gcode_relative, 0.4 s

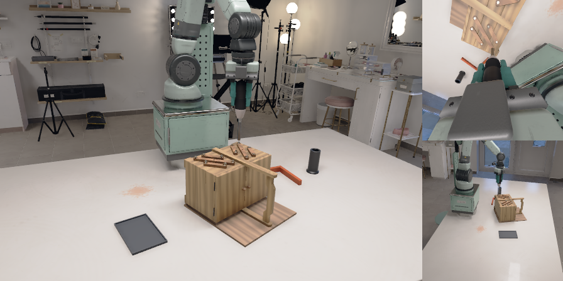R 288 73 312, 0 0 -100, -54 -84 0, 35. Camera 1160 -374 549, -87 35 -35, 37 93 2

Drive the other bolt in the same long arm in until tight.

G91 G1 X-5.7 Y3.7 Z-6.0 A0.0 B0.0 C0.0 S0.2
